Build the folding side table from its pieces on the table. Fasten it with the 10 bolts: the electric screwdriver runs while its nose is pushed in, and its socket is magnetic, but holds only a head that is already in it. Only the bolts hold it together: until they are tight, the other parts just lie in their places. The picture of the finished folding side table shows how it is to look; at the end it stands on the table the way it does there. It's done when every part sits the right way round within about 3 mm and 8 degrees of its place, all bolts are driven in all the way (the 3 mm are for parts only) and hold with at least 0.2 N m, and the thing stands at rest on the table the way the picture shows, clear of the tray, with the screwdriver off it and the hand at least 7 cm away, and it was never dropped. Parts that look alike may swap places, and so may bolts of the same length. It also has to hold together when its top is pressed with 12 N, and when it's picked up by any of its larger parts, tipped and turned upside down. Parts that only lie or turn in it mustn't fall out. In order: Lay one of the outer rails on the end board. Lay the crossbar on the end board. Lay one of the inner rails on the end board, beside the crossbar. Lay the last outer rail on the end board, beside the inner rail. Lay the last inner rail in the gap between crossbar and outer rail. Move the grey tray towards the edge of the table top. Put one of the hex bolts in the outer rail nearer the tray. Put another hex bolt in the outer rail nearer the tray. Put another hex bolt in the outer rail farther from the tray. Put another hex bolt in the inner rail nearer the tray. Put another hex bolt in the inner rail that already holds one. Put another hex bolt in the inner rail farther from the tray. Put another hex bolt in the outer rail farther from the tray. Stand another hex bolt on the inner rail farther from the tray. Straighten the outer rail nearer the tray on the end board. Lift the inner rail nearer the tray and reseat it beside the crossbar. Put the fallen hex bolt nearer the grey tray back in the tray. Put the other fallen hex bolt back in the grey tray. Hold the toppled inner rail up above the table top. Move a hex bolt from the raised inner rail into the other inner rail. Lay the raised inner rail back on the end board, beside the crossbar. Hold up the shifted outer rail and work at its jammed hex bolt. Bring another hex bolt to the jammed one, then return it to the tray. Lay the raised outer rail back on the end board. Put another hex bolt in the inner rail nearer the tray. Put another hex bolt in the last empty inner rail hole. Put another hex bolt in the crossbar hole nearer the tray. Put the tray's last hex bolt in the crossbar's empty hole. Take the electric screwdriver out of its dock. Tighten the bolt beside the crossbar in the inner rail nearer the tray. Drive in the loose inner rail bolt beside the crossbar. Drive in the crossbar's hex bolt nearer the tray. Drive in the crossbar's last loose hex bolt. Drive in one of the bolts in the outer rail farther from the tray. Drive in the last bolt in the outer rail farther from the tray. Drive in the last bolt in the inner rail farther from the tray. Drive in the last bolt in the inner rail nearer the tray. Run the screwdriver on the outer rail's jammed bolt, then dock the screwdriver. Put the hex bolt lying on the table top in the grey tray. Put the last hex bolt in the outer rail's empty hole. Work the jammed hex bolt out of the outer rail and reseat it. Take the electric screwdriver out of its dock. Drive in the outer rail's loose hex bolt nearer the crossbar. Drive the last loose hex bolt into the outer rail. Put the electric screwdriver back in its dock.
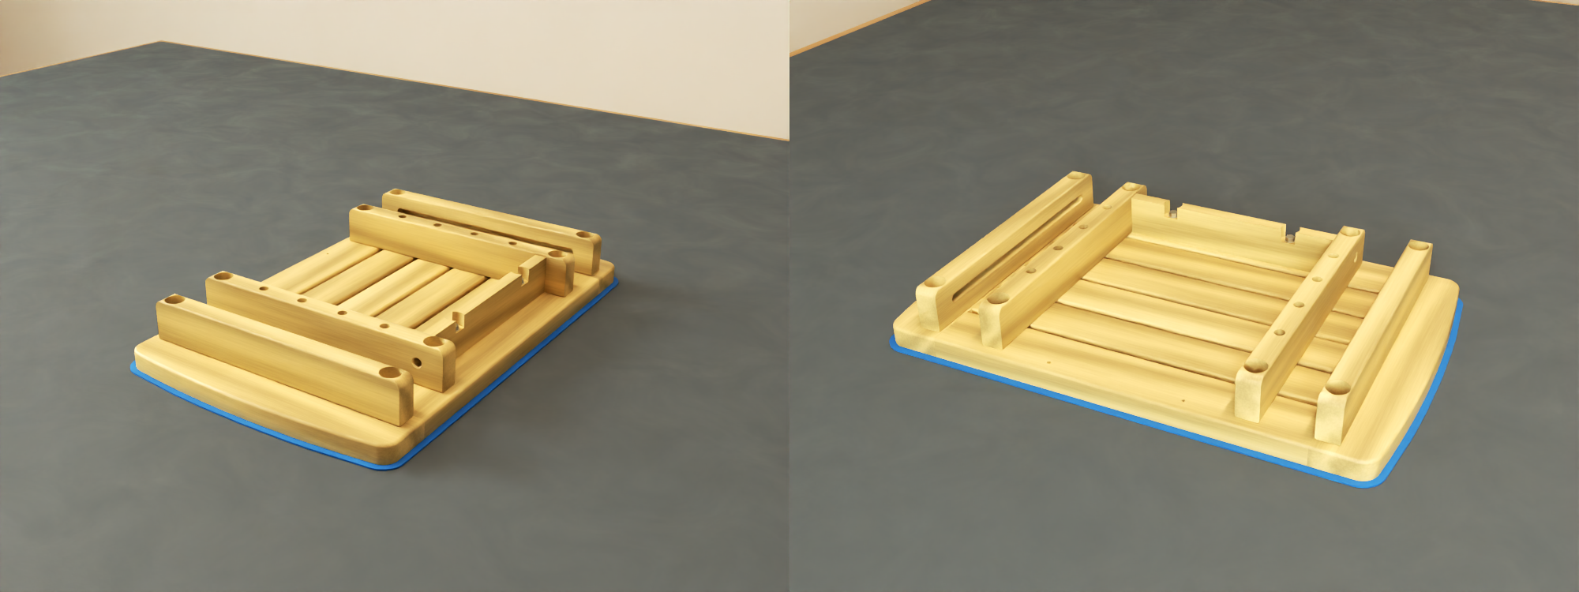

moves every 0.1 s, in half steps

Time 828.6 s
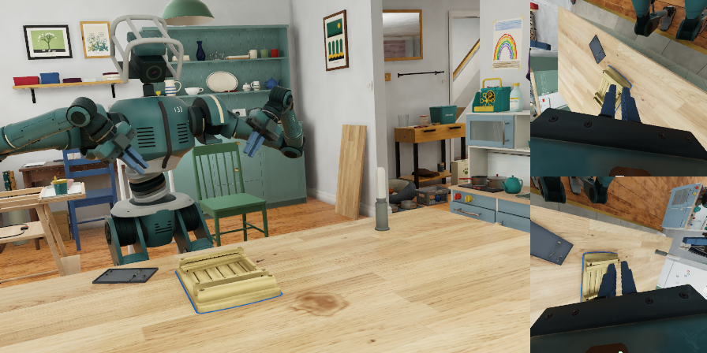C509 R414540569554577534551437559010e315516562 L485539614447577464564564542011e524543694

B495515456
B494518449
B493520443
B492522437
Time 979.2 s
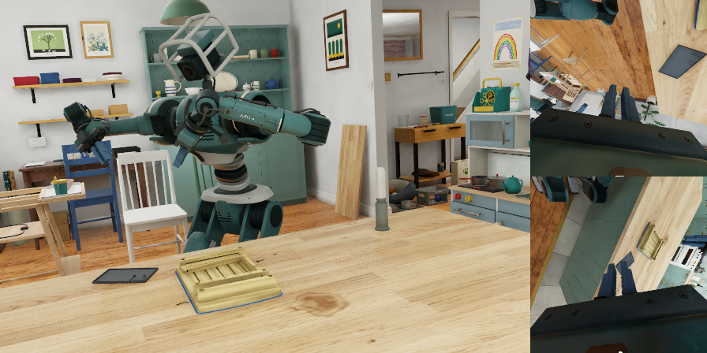C509 R366539637552577463574437475010e323516729 L435540590446576536477528407010e534522583

B504495548
B505495557
B506494565
B506494571
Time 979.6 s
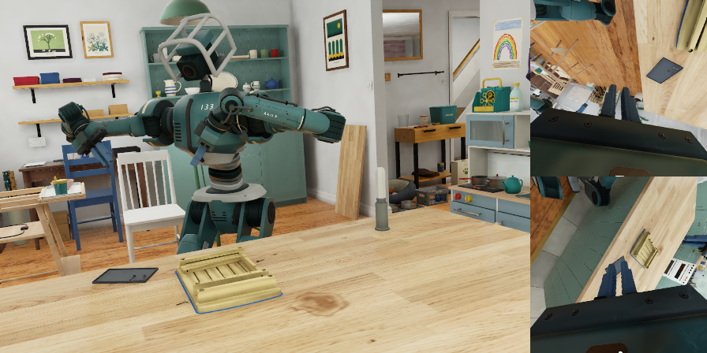C509 R372540626557577471577437486010e316516707 L447540588442576528490528404010e548522597

B507493576
B507493578
B507493578
B506493578
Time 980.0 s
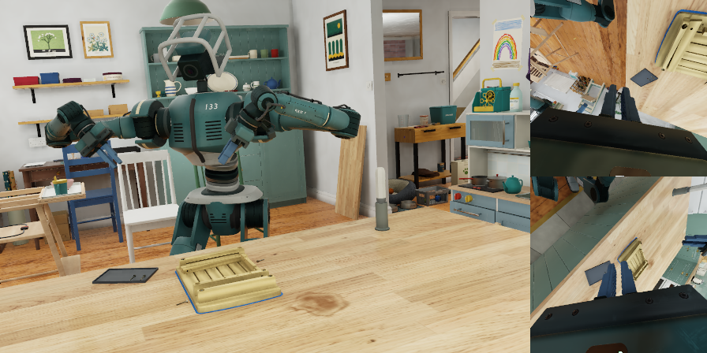C509 R387540606563577486578437506010e312516674 L469540588437576512515528405010e563522620

B506494575
B506494569
B506494562
B505495555
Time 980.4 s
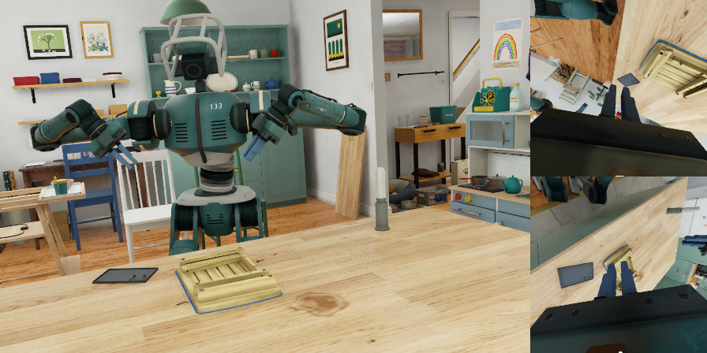C509 R403540593564577500575437522010e315516643 L487540593435576499534528410010e572522644

B504496545
B503497535
B502498523
B500499511
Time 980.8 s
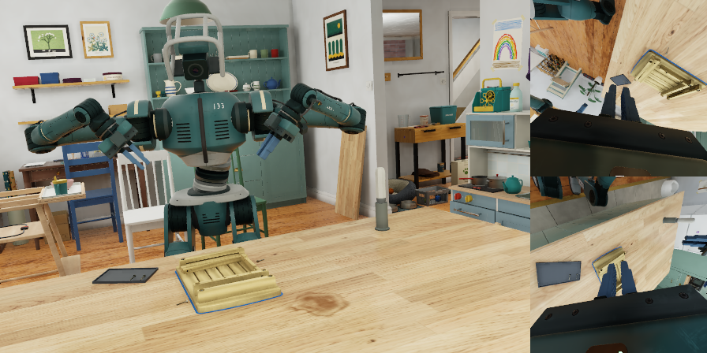C509 R412540588564577506572437530010e320516628 L495540597436576492544528414010e574522657

hold
hold
hold
hold
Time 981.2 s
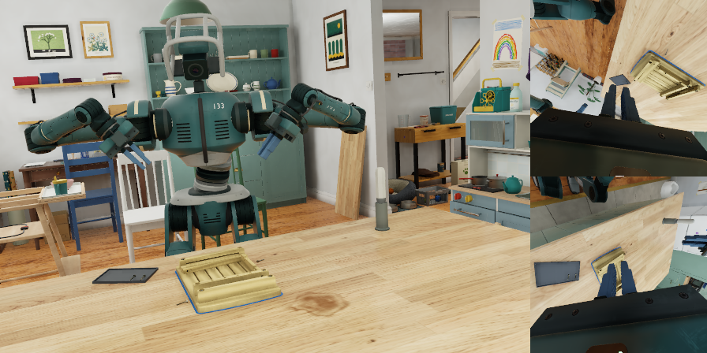C509 R412540588564577507572437531010e320516628 L496540598436576492544528415010e574522658

hold
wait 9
L500500500500500500516
L493508492501500496500
L481520483500502490500
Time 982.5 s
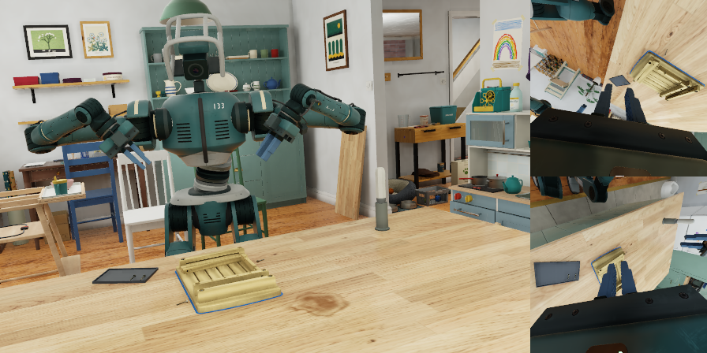C509 R413539588564577507572437531010e320516628 L495541596438578492545527415026e574522657

L468538466499504482500
L456554452499506472500
L450564447500506467500
L447566447500506467500
